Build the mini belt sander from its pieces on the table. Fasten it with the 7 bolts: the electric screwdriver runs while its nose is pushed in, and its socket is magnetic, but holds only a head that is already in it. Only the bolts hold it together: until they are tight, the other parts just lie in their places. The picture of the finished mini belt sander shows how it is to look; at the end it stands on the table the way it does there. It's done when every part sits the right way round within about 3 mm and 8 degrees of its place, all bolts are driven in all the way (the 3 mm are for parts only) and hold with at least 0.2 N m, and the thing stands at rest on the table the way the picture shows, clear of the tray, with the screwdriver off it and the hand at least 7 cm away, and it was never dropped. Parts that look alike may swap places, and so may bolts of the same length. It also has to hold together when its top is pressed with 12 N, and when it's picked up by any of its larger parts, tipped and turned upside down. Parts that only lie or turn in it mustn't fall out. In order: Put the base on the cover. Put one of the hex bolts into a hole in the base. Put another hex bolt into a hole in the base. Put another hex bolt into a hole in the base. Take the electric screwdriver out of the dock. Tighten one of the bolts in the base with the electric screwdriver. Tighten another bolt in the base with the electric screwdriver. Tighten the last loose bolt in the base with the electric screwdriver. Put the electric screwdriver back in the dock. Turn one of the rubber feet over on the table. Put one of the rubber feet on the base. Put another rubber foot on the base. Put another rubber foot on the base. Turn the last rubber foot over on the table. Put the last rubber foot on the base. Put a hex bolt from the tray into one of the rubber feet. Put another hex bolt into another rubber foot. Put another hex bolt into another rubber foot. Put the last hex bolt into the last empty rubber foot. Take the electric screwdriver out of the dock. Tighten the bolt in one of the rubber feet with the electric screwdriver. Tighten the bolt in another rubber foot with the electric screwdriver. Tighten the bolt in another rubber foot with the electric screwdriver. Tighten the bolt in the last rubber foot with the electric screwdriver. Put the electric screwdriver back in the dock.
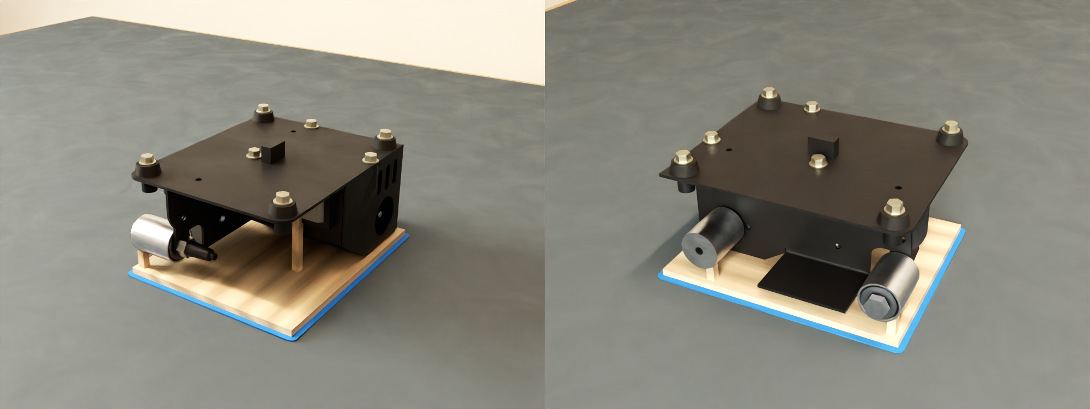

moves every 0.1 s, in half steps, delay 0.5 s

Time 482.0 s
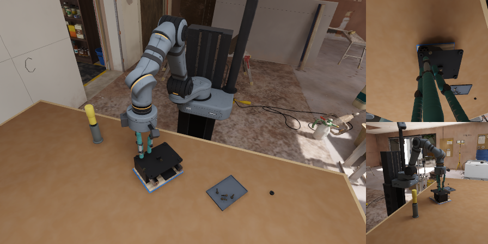C539 R480645380497600499519502598029e502546431

R603502486502480513500
R604502485502478513500
R602504484502478513500
R600506484502480513500
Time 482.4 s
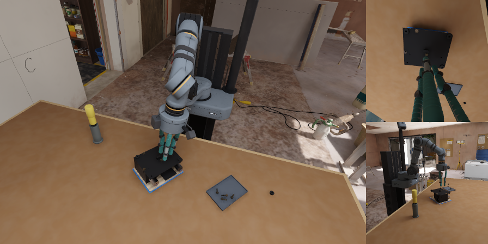C539 R502643377487599496502504600029e516543432

R600508484502480513500
R601508483502480513500
R600506484504480514500
R601506485504480514500
